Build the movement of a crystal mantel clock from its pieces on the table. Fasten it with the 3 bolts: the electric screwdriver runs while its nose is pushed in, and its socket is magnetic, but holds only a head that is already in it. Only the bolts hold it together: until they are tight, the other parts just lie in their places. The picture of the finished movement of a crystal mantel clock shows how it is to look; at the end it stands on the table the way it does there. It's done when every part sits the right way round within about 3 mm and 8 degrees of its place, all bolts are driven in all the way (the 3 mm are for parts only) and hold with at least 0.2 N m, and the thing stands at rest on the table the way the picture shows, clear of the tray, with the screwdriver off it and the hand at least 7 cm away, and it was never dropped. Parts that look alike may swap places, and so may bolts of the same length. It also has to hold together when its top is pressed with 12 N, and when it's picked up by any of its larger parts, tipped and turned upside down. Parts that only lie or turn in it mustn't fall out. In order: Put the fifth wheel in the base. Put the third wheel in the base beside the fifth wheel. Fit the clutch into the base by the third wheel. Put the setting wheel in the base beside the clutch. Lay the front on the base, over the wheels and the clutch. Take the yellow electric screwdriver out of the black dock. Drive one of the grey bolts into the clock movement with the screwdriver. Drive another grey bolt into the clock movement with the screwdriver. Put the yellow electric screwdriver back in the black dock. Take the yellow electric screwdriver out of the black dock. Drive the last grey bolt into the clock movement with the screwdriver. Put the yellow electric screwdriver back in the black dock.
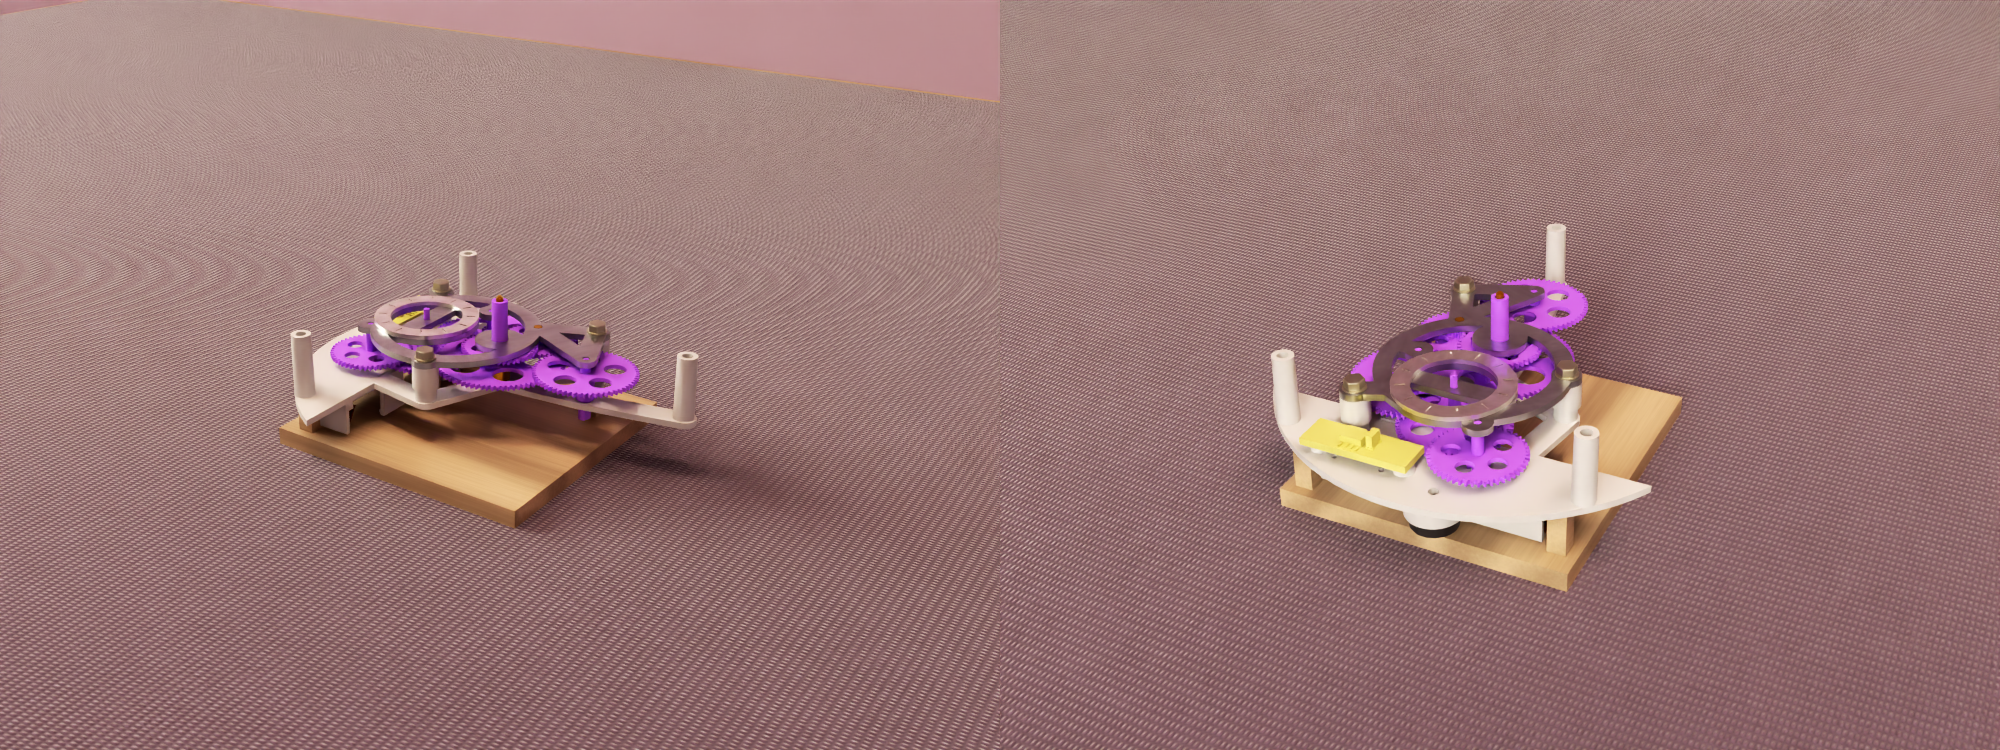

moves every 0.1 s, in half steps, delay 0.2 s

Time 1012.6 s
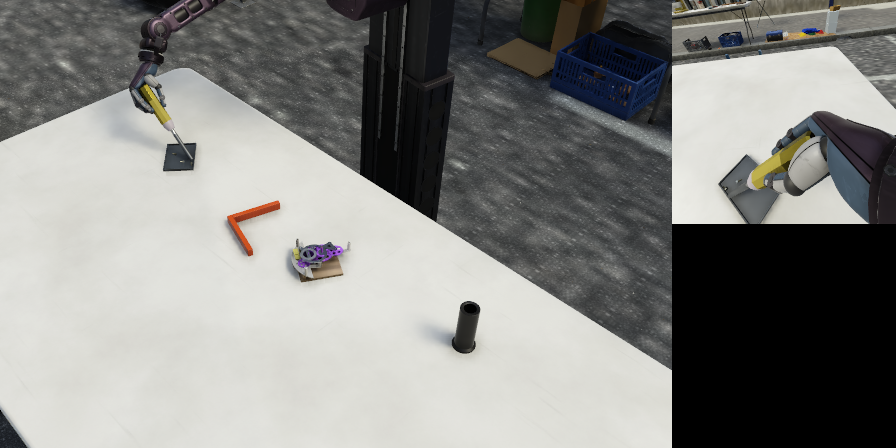C542 R386766656543572446411527464021t513513604i520545606m505547605r492536547l482535542e438712730

R504526528499528476500
R506526528499528476500
R509526527499528476500
R513526529499528476500
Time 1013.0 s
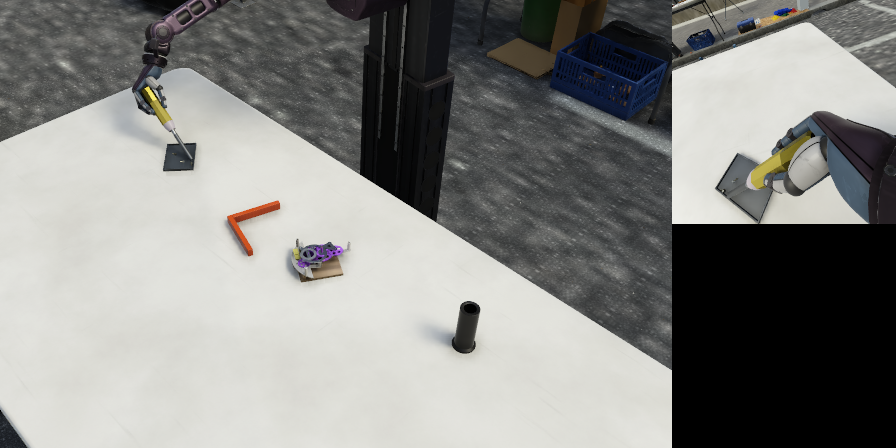C542 R386771661543564436411541482021t513513604i520545606m505548605r492536547l482535542e440713732

R515526528499528476500
R517526529499528476500i499495498
R518526528499526476500t498512498
R521528527498526473500
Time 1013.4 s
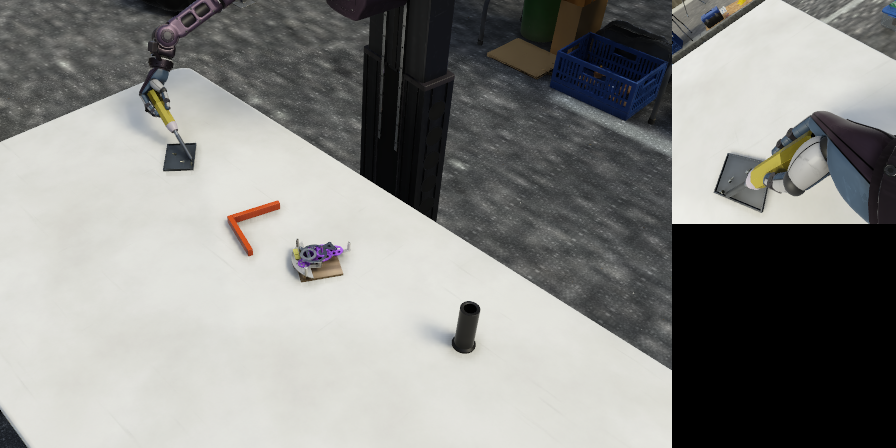C542 R388776667540555426417556498021t513513604i520545606m505548605r491536547l482535542e442714734

R523528524498528473500t497512498
R525524520497528475500
R524518515497522479500e509498512
R517510503498512487500
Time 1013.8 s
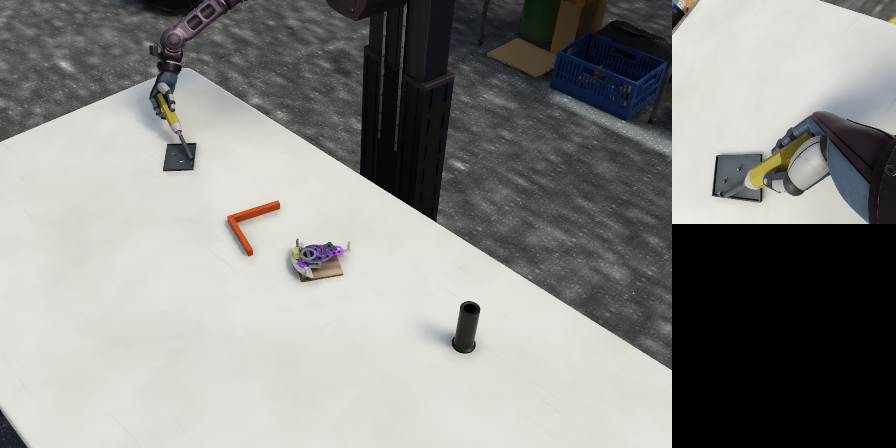C542 R391781672534546418430571511021t514513604i520546606m505548605r491536548l482535542e445716737

R506502490
R503500483
R502500485t496512498
hold
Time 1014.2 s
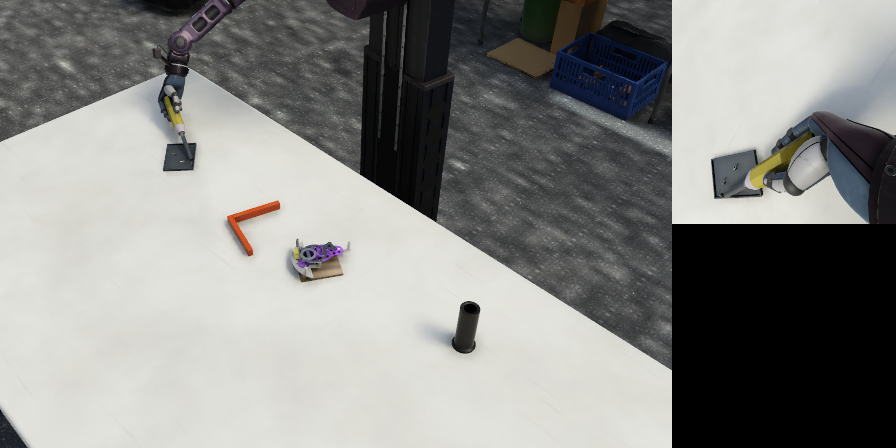C542 R394784673529541413439578516021t514513604i520546606m505548605r491536548l482535542e447716738

R504498498
R504498498
hold
hold
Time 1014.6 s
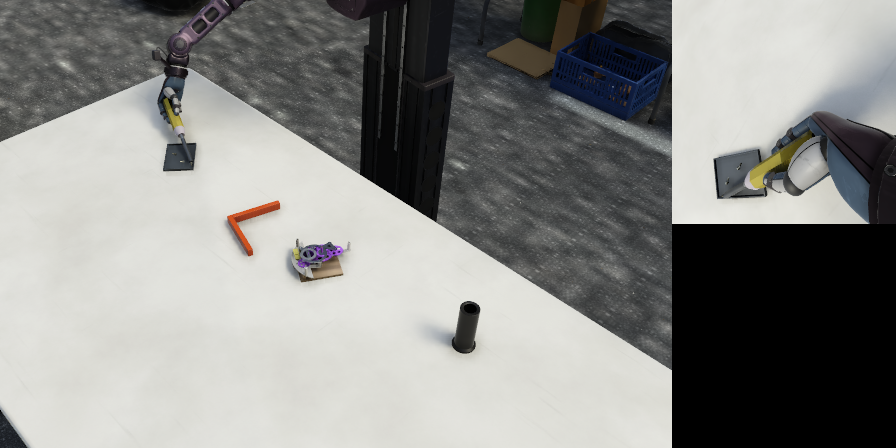C542 R394784671529541413439578516021t514513604i520546606m505548605r491536548l482535542e446716737

hold
R503498499t495511498
hold
R504498498
R503498495
hold
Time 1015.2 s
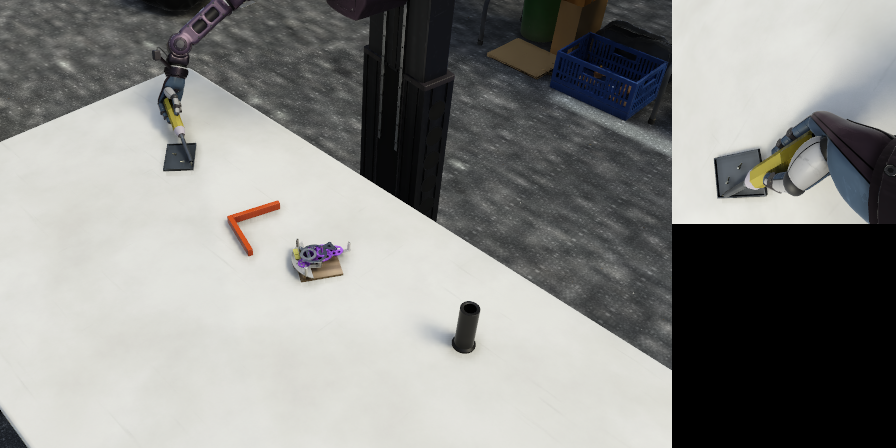C542 R394784671529541413439578516021t513513604i520546606m505548605r491536548l482535542e446716737

R503498495
R503500495
R503500492
R503498492
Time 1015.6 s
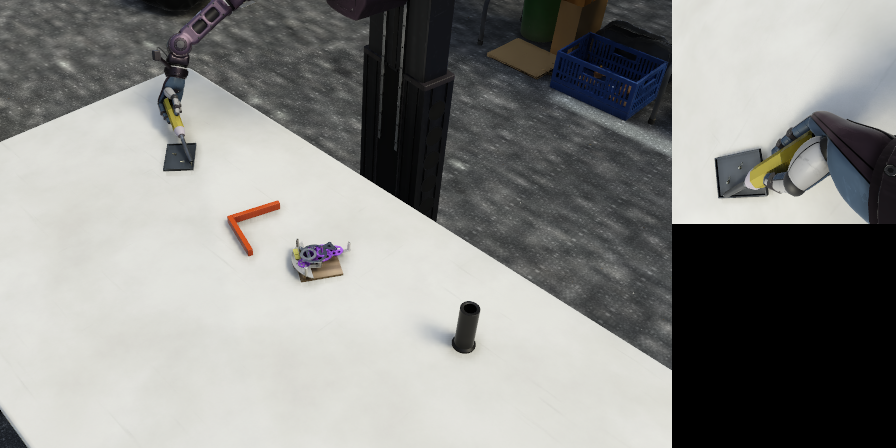C542 R394784670529541413439578516021t513513604i520545606m505548605r491536548l482535542e446716737

R504498493
R503498495
R503500495
R503500492
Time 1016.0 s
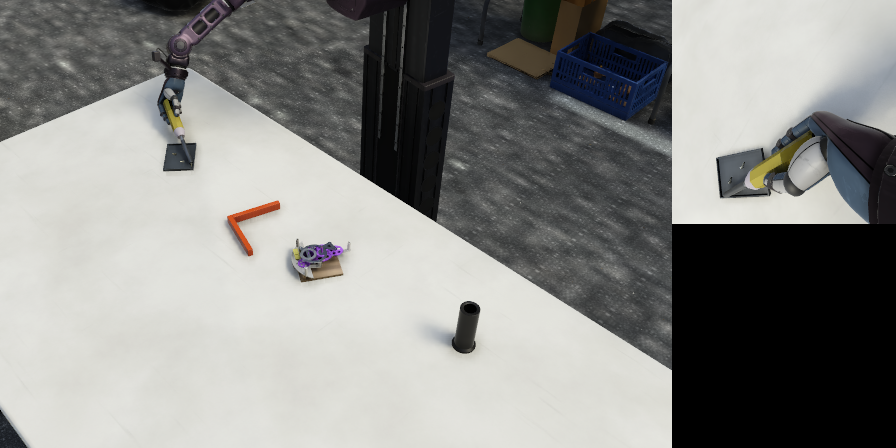C542 R394784669529541413439578516021t513513604i520545606m505548605r491536548l482535542e446716737

R503498492
R503498492
hold
R504498493
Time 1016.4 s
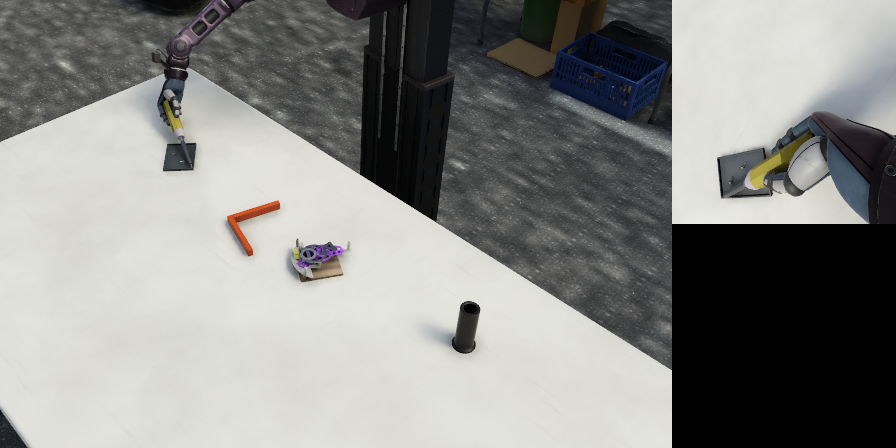C542 R394784668529541413439578516021t513513604i520545606m505548605r491536548l482535542e446717736

R504498493
R503498499500500500500
R503500499502500501500
hold
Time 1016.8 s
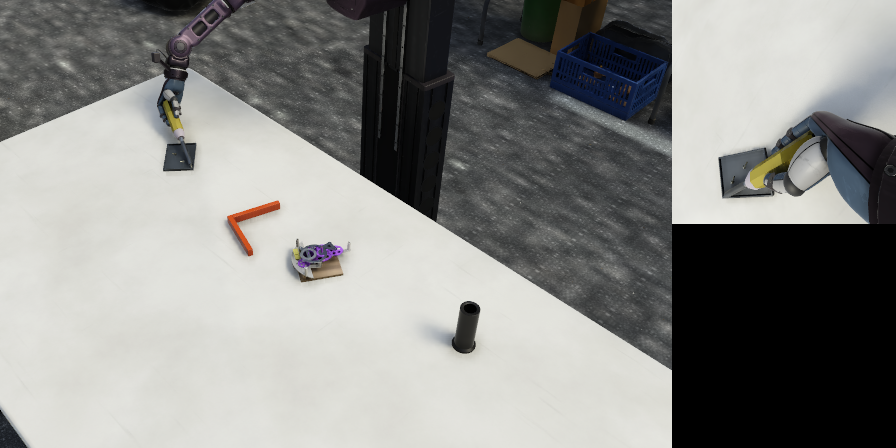C542 R394784668529541413439578516021t513513604i520545606m505548605r491536547l482535542e446717736

Rt495512498
hold
hold
hold
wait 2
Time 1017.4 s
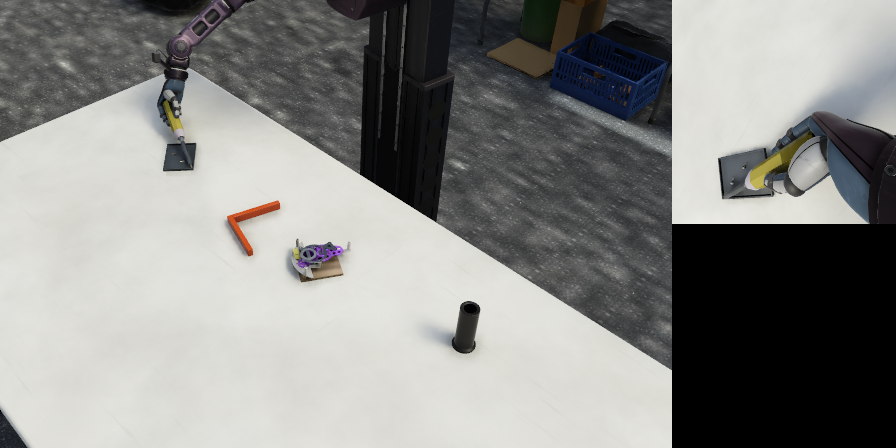C542 R394784668528541413439578517021t512513604i520545606m505548605r491536547l482535542e446717736

hold
R504500498503498499500
R503500495
R505502492
R506502490
R507502488
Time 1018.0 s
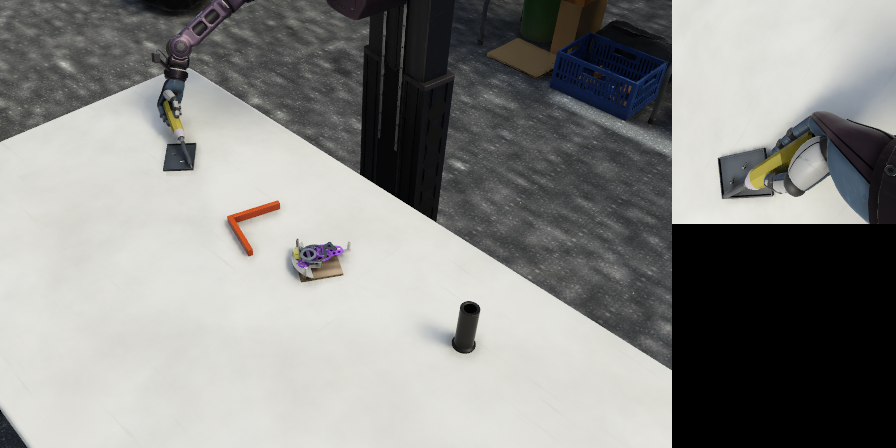C542 R394784668528541413439578517021t512513604i520545606m505548605r491536547l482535542e446717736

R507502488
R509504489
R512504489502500501500t496512498
R515504491502504501500
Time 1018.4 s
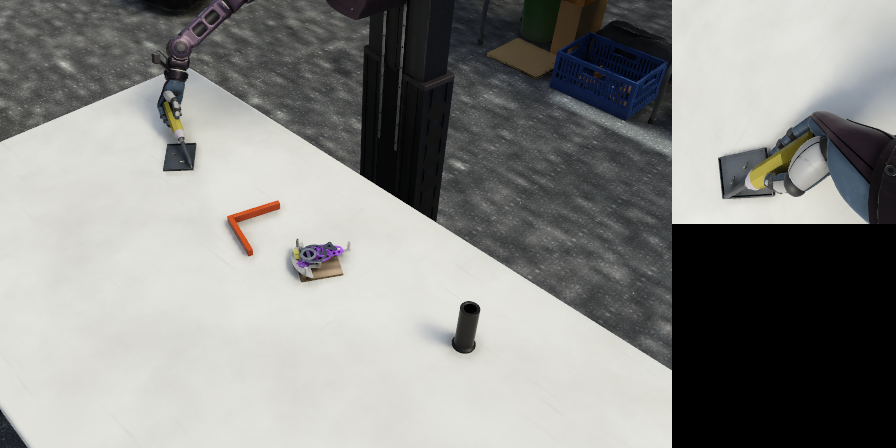C542 R394784667528541413439578517021t512513604i520545606m505548605r491537547l482535542e446717735

R521502497503510499500
R524502499503512499500
R527502498503512499500
R527502498502514501500
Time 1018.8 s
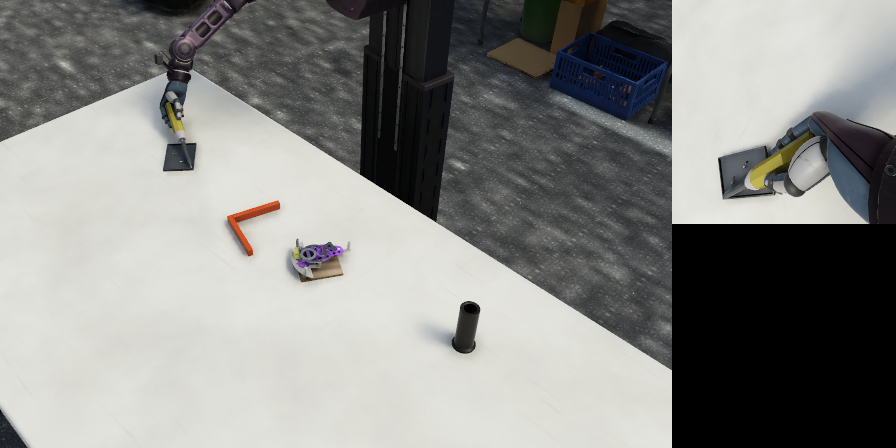C542 R396785667525541412440578519021t512512604i520545606m505547605r491537547l482535542e447717737

R527502498502514501500
R524500496502512501500
R514498497
R507498497t497512499
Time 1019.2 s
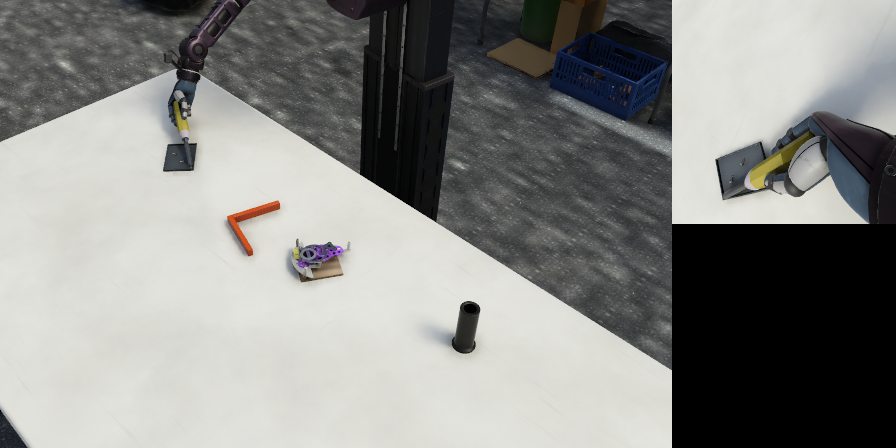C542 R400785668516541410442578525021t512512604i520545606m505547605r491537547l482535542e450716742

R500498500
R502498501
hold
Rt498512498
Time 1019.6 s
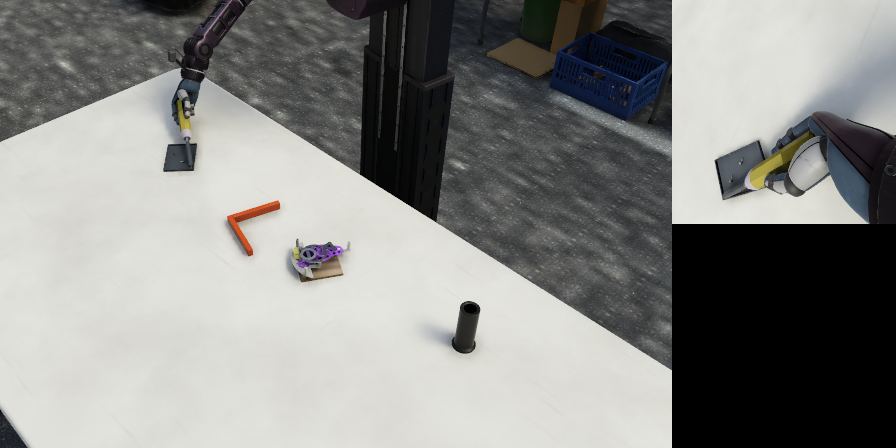C542 R401784669513541410443577527021t512512604i520545606m505548605r491536547l482535542e451715743

hold
hold
hold
hold
hold
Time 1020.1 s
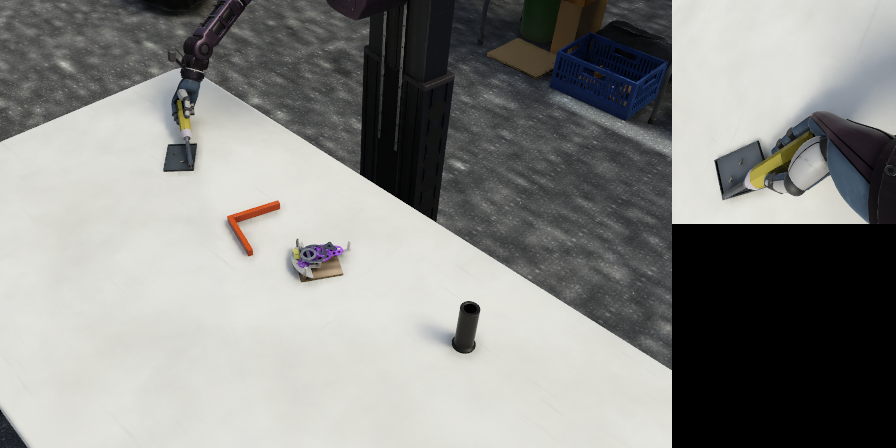C542 R401784669513541410443577527021t512513604i520545606m505548605r491536547l482535542e451715743

hold
R502498501i498494498
R500496504
R499494509
R499492513
R495486511503494502500
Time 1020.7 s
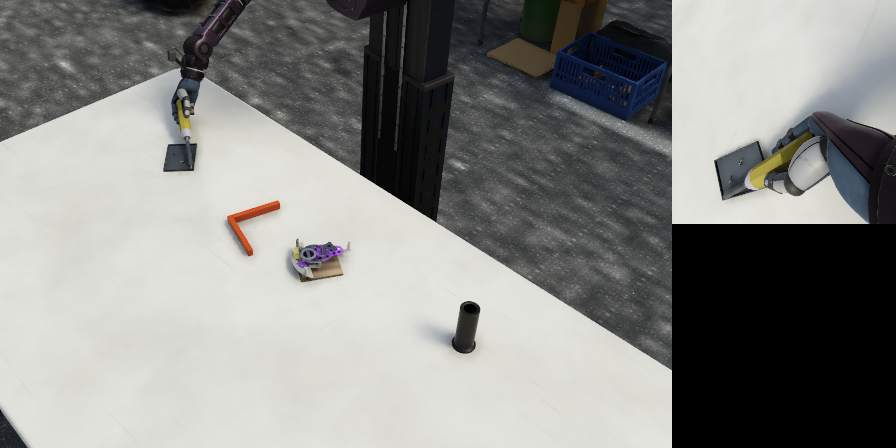C542 R400784669513541410443577527022t512513604i519546606m505548606r491536548l482535542e450715744

R491474504503490507500
R486464496504484512500
R483460494506482513500t499511498
R484462492506482513500t501511498m500490495
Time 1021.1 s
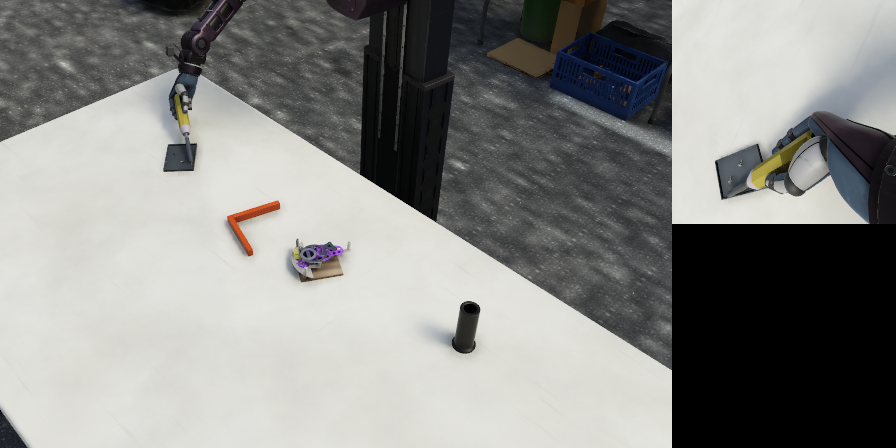C542 R399781671515543411440575526021t511513604i519546606m505548606r491536547l482535542e450713745

R486468489504482512500
R487474487503482514500t502512499
R487478487503484514500t503512499i500496498m499491496
R487478487503484514500
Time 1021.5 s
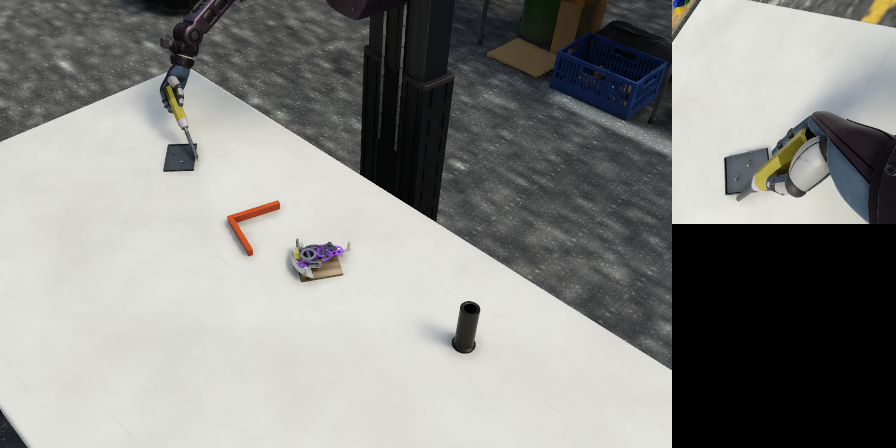C542 R396775670522548415430569520021t509512604i519545606m505548605r492536547l482535542e447709746

R490478486503484514500t503512499
R491478485504484512500i499495498
R491480485504484512500
R491480485503484514500
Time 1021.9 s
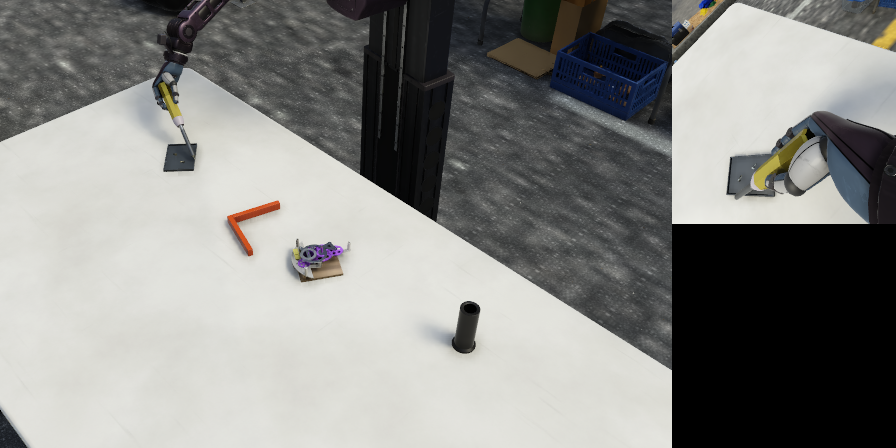C542 R393771668526552419422561514021t511513604i520545605m505548605r492536547l482535542e445708744

R491482485503484514500t502512498
R492480483503482514500
R492480483504482512500
R492480483504484512500i498494498
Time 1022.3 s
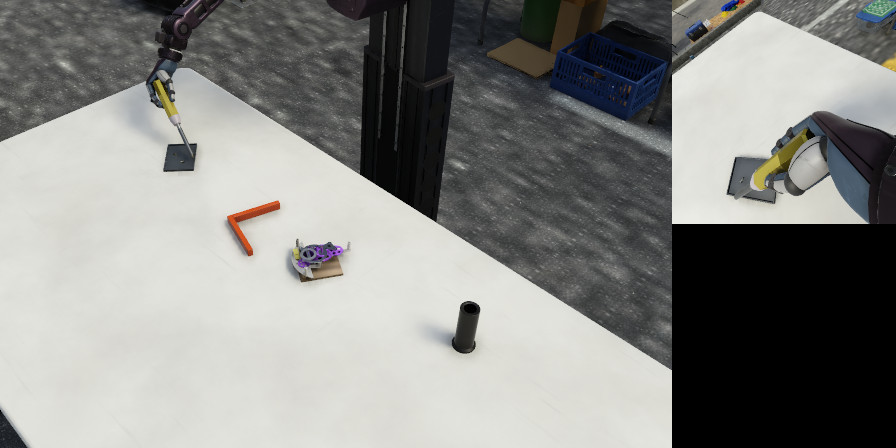C542 R391768665530557424416553506021t511513604i520545605m505548605r492536547l482535542e443708743

R492482483503484514500
R493482484503484514500
R492482483503482514500
R493482481503482511500t502512499
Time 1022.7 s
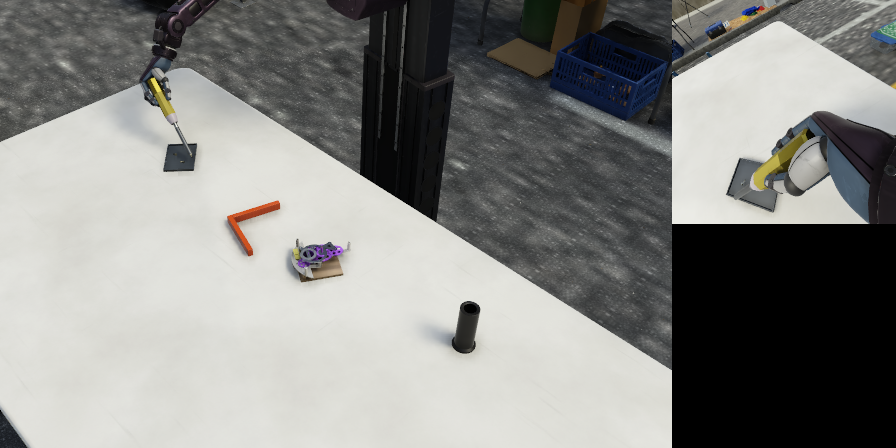C542 R389765662534562429411545497021t512513604i520545605m505548605r492536547l482535542e441707740

R491482480503484511500i499495498
R494482480504484512500
R493482481503484514500
R496482481503482514500
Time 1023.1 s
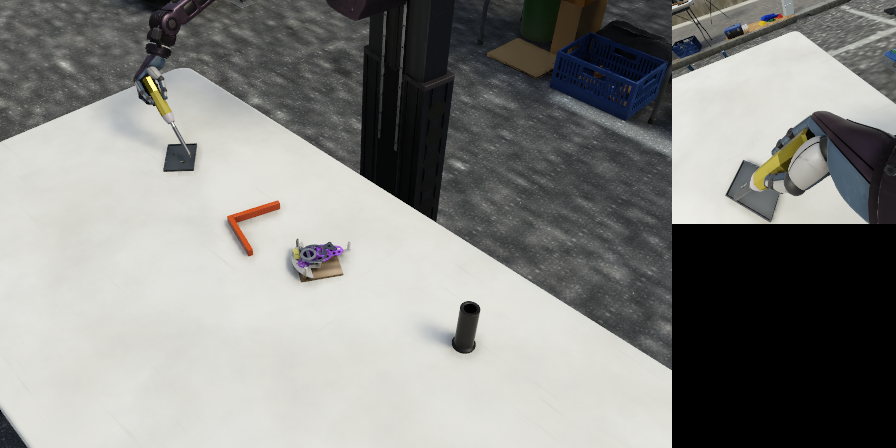C542 R387762659536567435408538488021t512512605i520545605m505547605r492536547l482535542e439707738

R497482482502482513500
R497484482503484511500
R496484483504484512500
R497484482504482512500t502513498
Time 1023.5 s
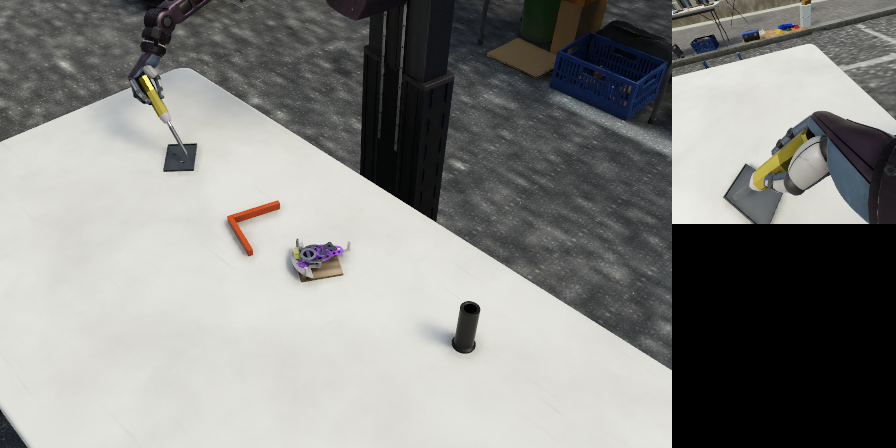C542 R386759655537571441407530477021t512512605i520545605m505547605r492536547l482535542e437707735

R497484482502482513500
R497486482502482513500
R497486482503484514500
R498486480504484512500
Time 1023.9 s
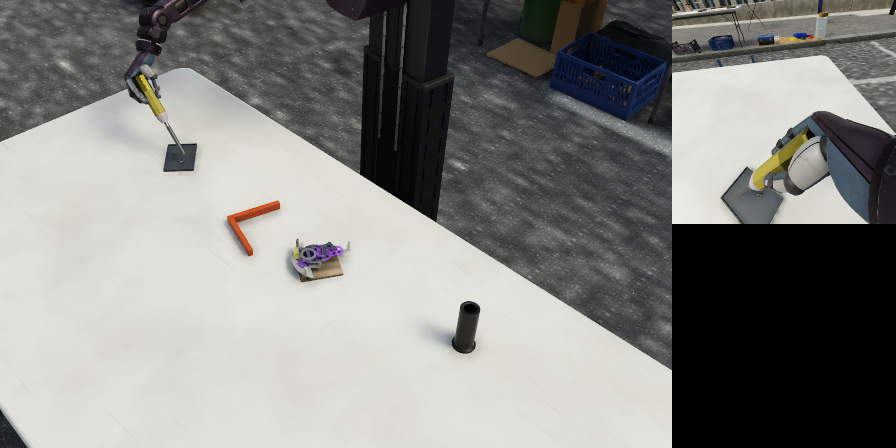C542 R385757652538576447408523467021t513513605i520545605m505547605r492536547l482535542e435707732

R498484480503482511500
R500484481503482511500
R500484481502482513500
R502486482503482514500
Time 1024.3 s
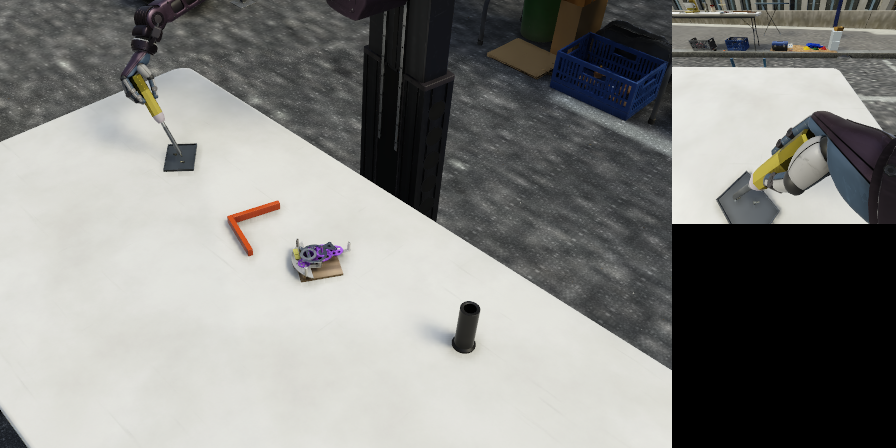C542 R384755649537580453411516457021t513513605i520545605m505547605r492536547l482535542e433706729

R500488481503482511500
R500488481503484511500
R500488481503484511500
R501486484503482514500t501512498
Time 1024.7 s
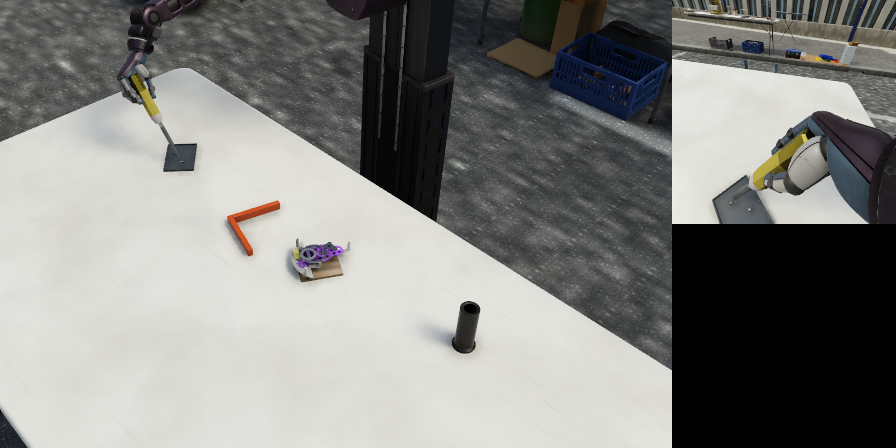C542 R383753645536584459416509446021t513513605i520545605m505547605r492536547l482535542e432706726

R502488485502482513500
R503488483502482513500e491492488
R504488482503482511500
R503486480503480514500t500513498
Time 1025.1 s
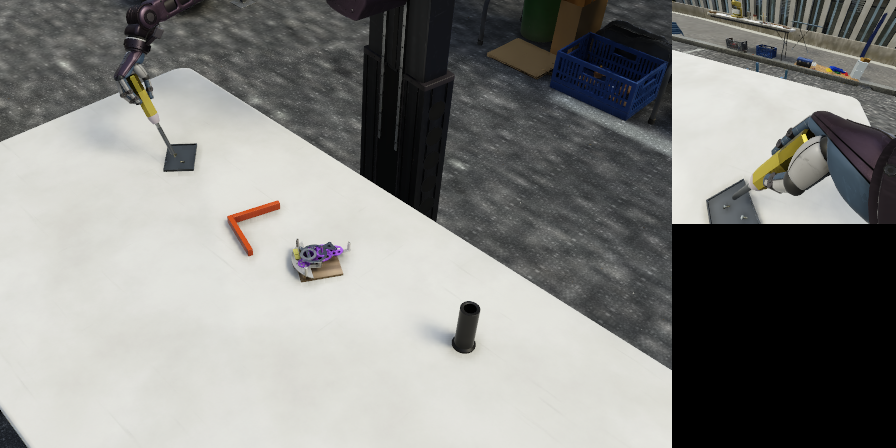C542 R383751642533587464423503437021t513512604i520545605m505547605r492536547l482535542e430706722

R505486477504472519500
R506484475505466522500m500492496
R508484472504464524500
R510486473504466524500
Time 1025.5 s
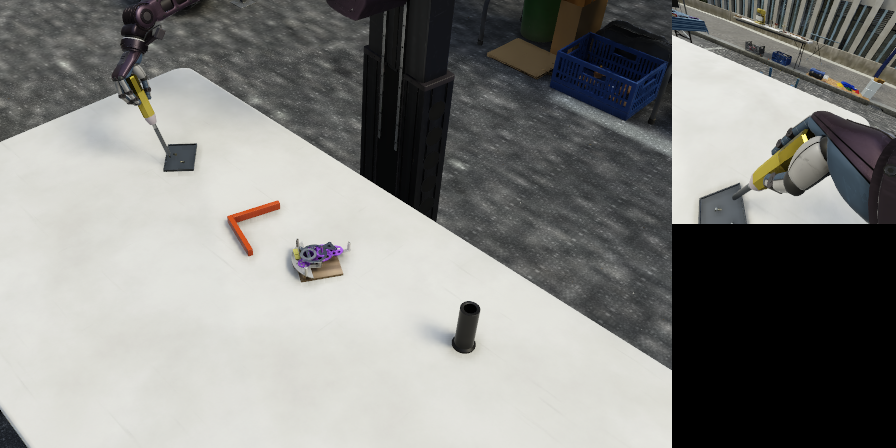C542 R383749638528592472434497425021t512512604i520545605m505547605r492536547l482535542e429704719

R514488478504464524500
R519490481505464522500
R524494484504464524500
R527496486502464523500
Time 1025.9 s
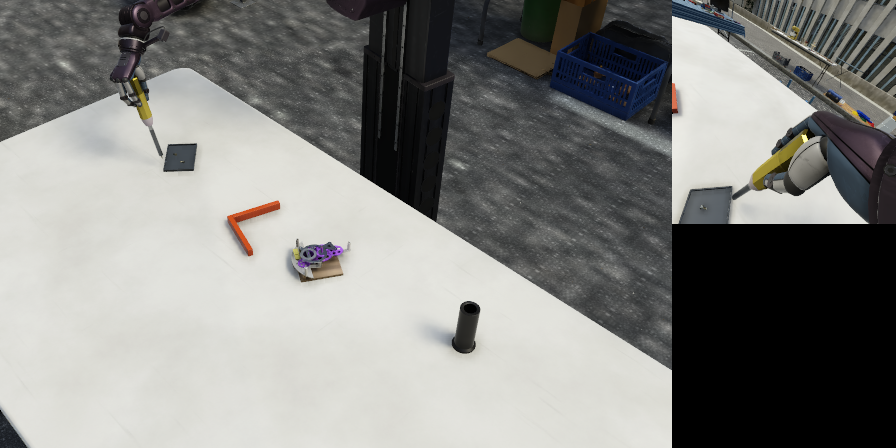C542 R384747634519596480456490411021t512512604i520545605m505547605r492536547l482535542e427703714

R532498490502464523500
R529498492504472517500
R517498496502486508500
R506496499501496503500
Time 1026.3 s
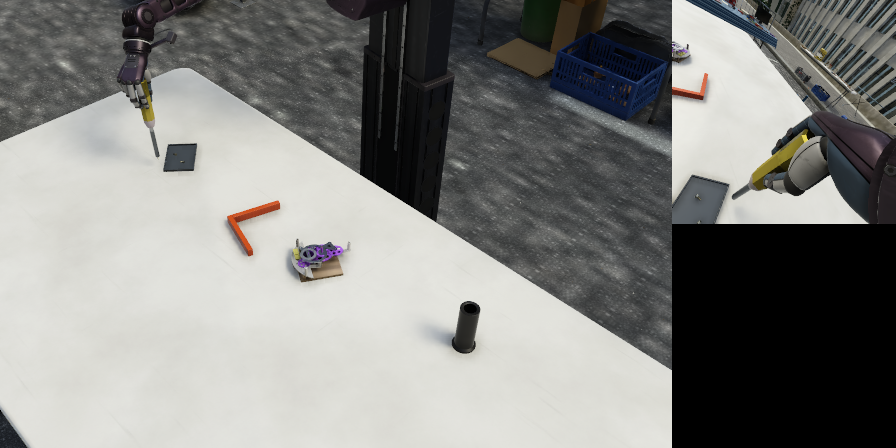C542 R389747631508599486480487403021t512512604i520545605m505547605r492536547l482535542e427704713

hold
hold
hold
hold
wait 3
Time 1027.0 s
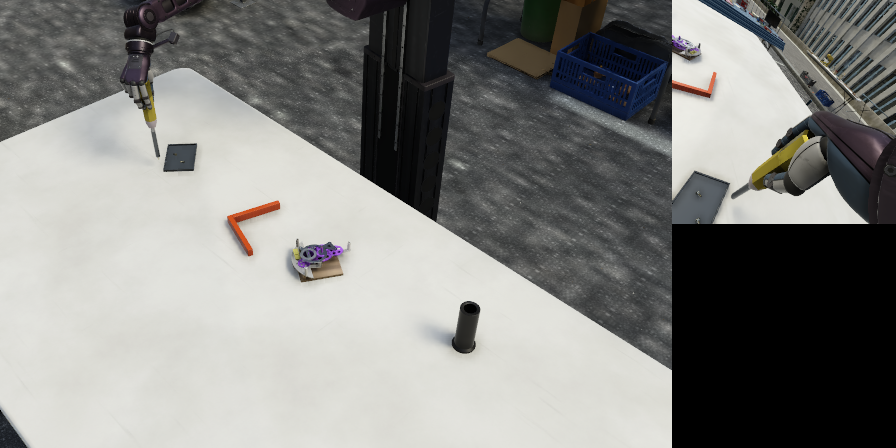C542 R389747631506599487484488402021t512512604i520545605m505547605r492536547l482535542e427704713

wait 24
Rm500493496
hold
hold
hold
hold
hold
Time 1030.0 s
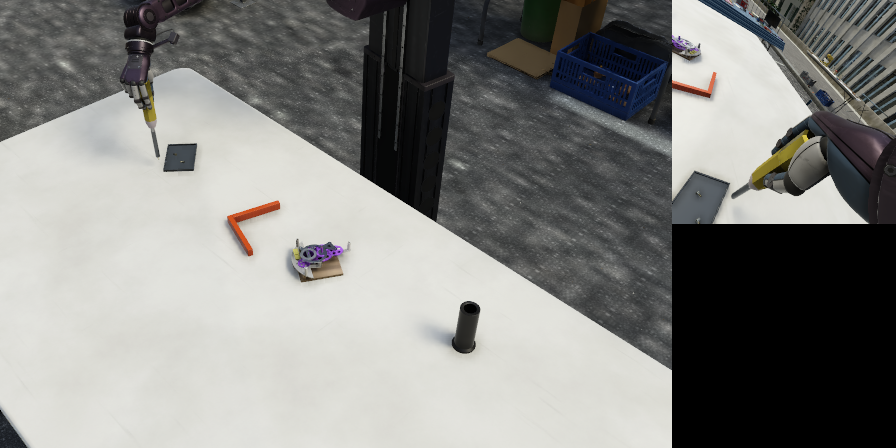C542 R389747631506599487484488402021t512512604i520545605m505547605r492536547l482535542e427704713

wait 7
Rm499493497
Rt501513498
hold
Rm500492496
hold
hold
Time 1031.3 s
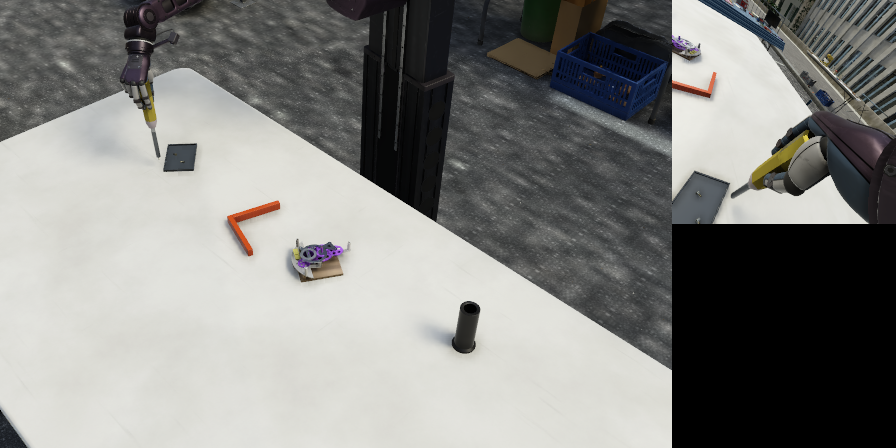C542 R389747631506599487484488402021t513512604i520545605m505547605r492536547l482535542e427704713

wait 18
Ri499496498
hold
hold
hold
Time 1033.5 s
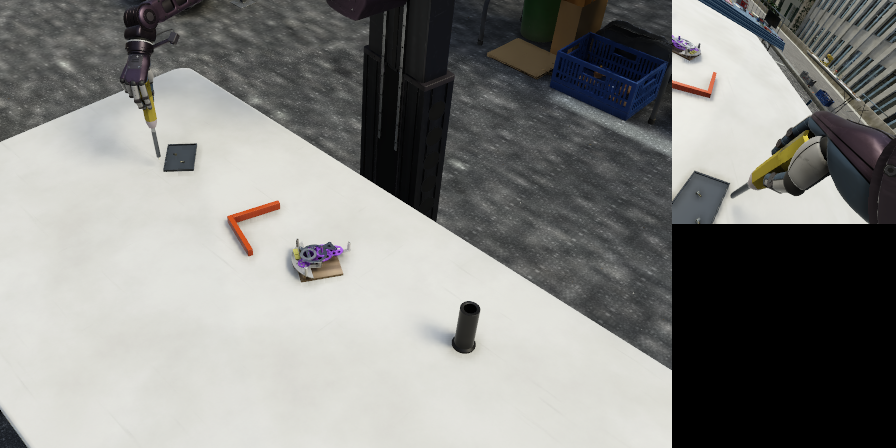C542 R389747631506599487484488402021t513512604i520545605m505547605r492536547l482535542e427704713

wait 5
Rt500513498
hold
hold
hold
hold
R509496494499498502500
R532492468496490502500e495496490
R576482423490474501500e491494469
R634468379483456501500e489490446
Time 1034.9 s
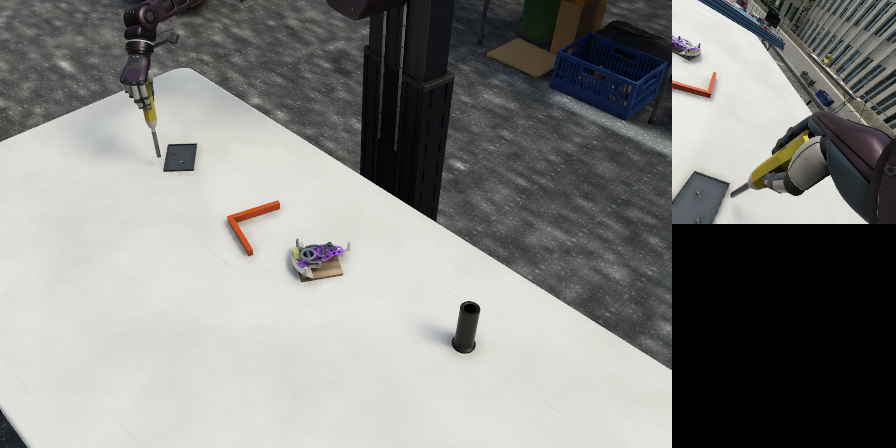C542 R390747631506599486484487402021t513512604i520545605m505547605r492536547l482535542e427704713

R689460359478442501500i499496499e489486430
R727458370479434499500e490482421
R735462403482434496500e492478422
R709472444487444494500e496478434
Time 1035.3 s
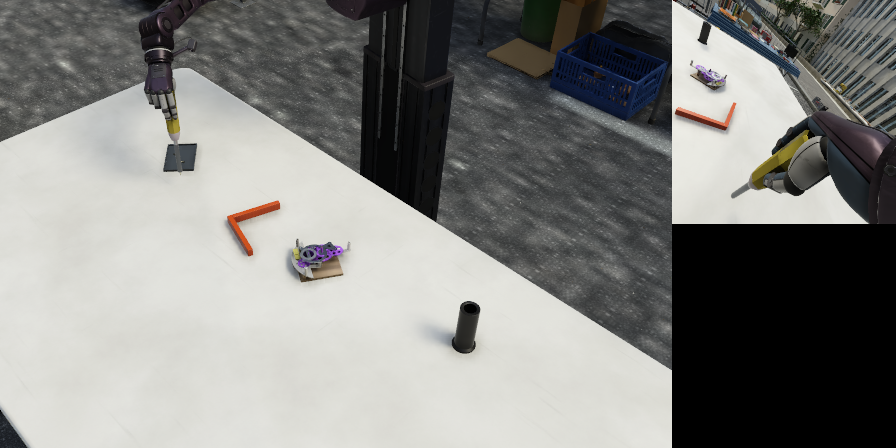C542 R413743610509597479511478403021t513512604i520545605m505547605r492536547l482535542e425702704

R657482475492458495500e499480452
R594490493495474497500
R538494500
hold
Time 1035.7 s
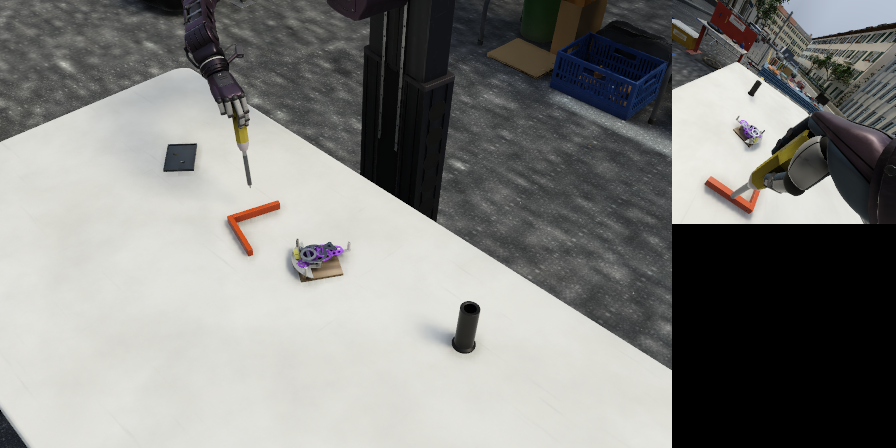C542 R453737596520595475545468416021t513513604i520545606m505547605r492536547l482535542e424698690

hold
hold
hold
hold
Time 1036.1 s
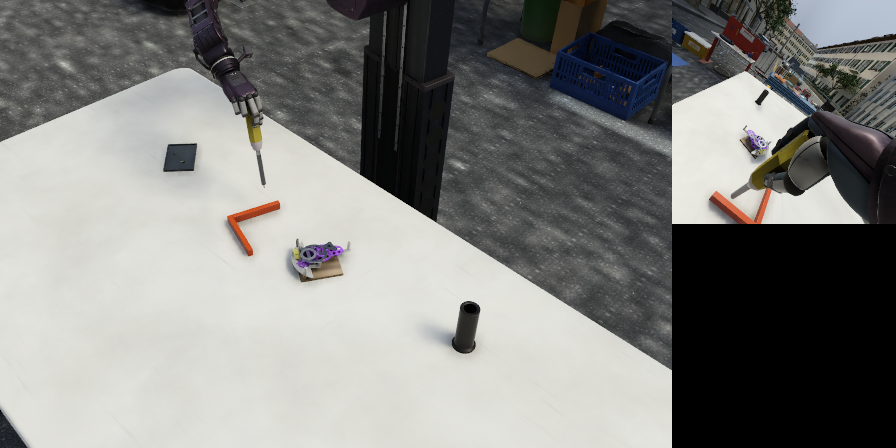C542 R458737596522594475549467419021t513512604i520545605m505547605r492536547l482535542e425698689

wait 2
Rm499493497 B499505500
B498515500
B496528500
B494540500
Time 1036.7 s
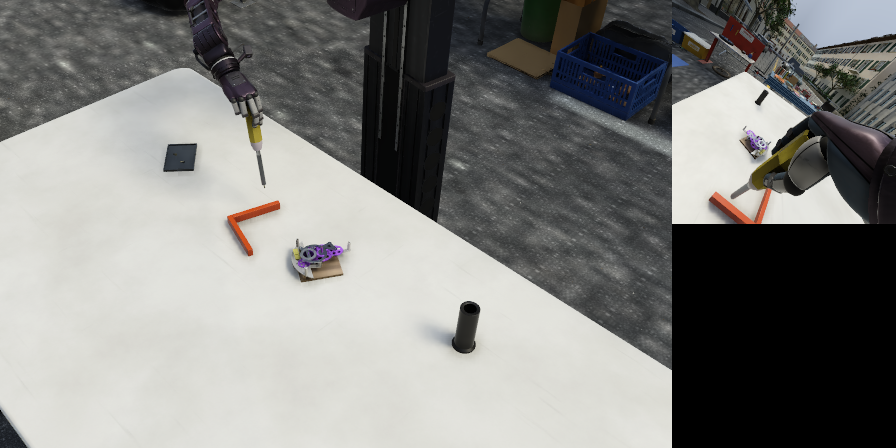C542 R458737596523594475548467419021t513512604i520545606m505547605r492536547l482535542e425698688

B492551500
Rm500492496 B491558499
B490561499
B490560500
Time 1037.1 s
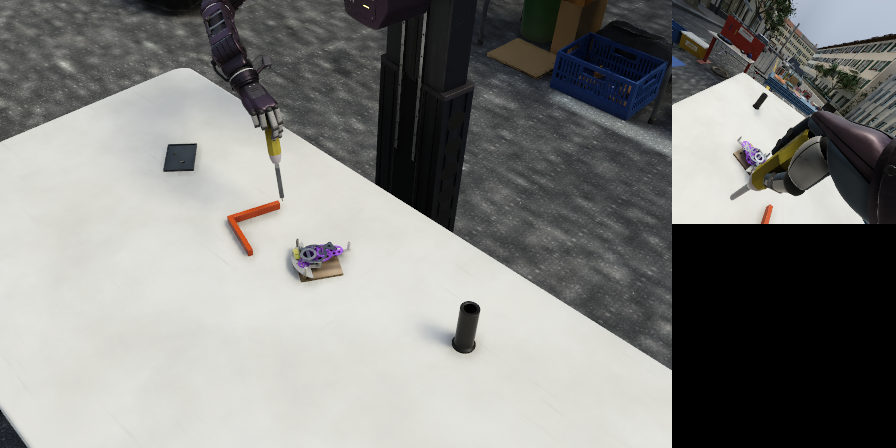C542 R472737581522594475549467419021t513513604i520545606m505547605r492536547l482535542e436698676

B491557500
Rt499512498 B492551500
B494542500
B495531500
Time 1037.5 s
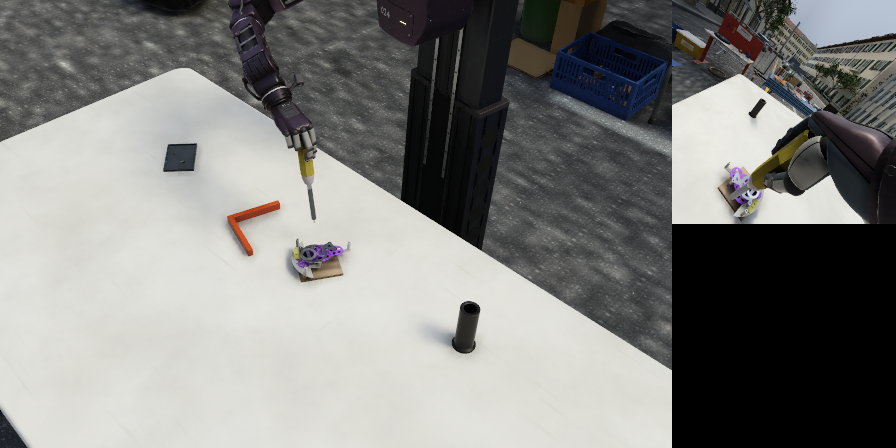C542 R490737562522594475549467419021t513513604i520545606m505547605r492536547l482535542e454698658

B497518500
Rt500513498
hold
hold
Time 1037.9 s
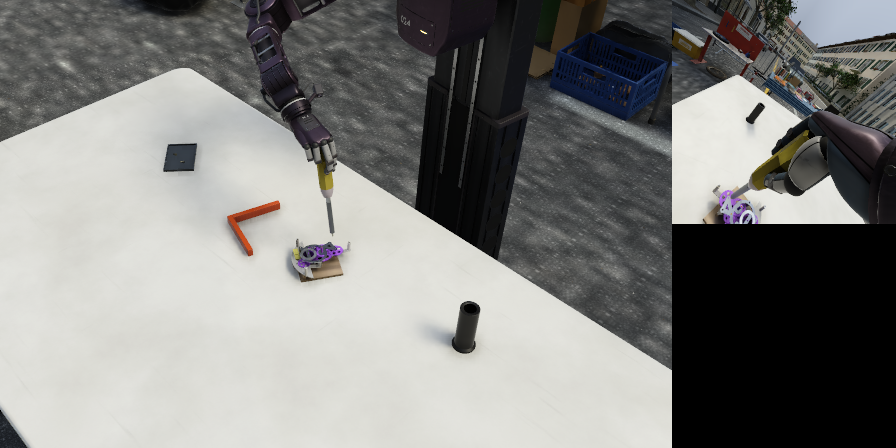C542 R498737553522594476549468419021t512512604i520545605m505547605r492536547l482535542e464698647

hold
hold
Rt501513498
hold
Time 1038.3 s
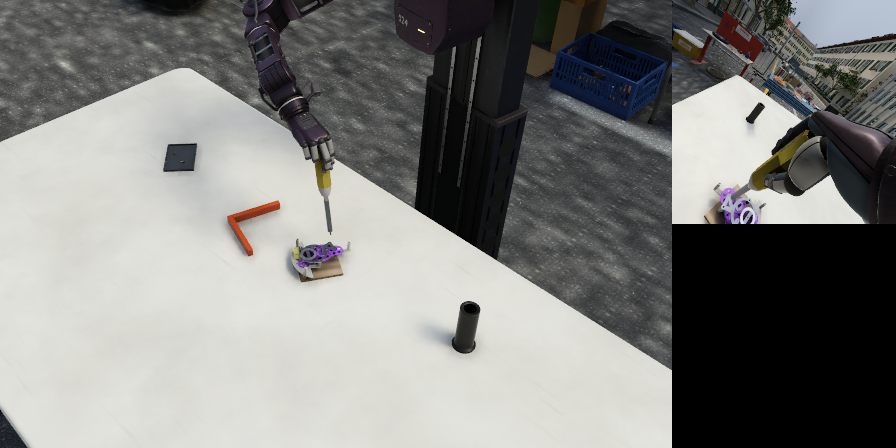C542 R497737554522594475548467419021t512512604i520545605m505547605r492536547l482535542e464698647

hold
hold
hold
hold
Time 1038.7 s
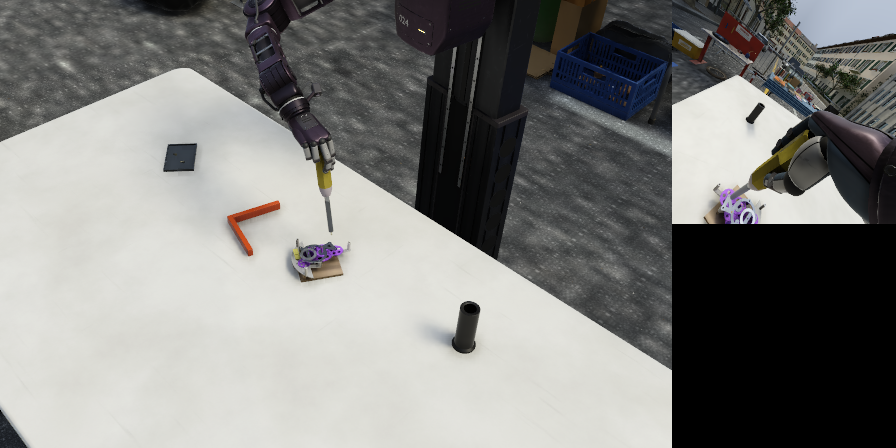C542 R497737554522594475549467419021t513512604i520545605m505547605r492536547l482535542e464698647

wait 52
R501500503
R497502508500498500500
R499512506
R499520502
R503524499
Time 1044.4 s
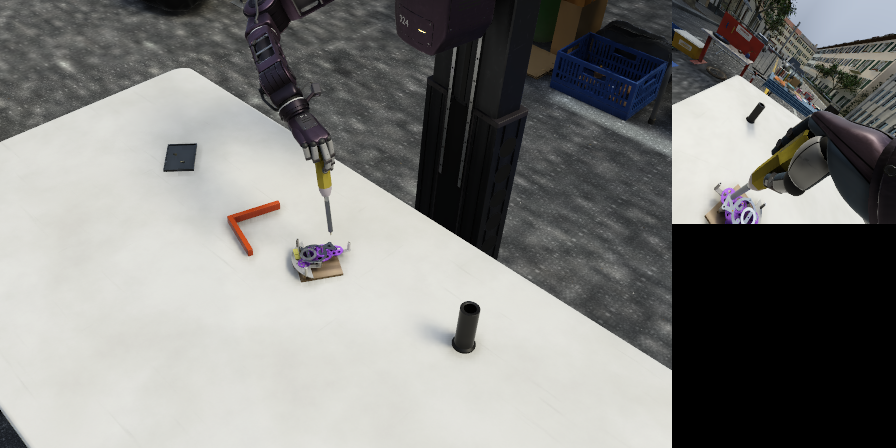C542 R497737555523594475549467419021t513512604i520545605m505547605r492536547l482535542e464698648

R503520499
R503512499
hold
hold
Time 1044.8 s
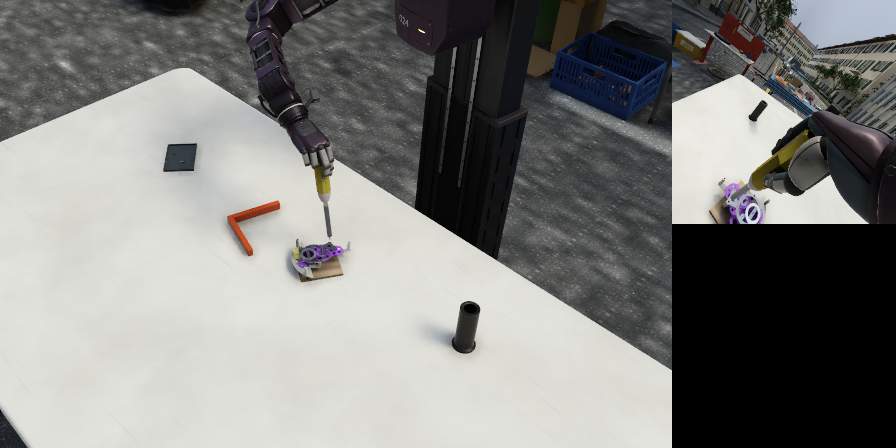C542 R496742555523594475549467419021t513512604i520545605m505547605r492536547l482535542e466701648

Rt500513498
hold
hold
hold
hold
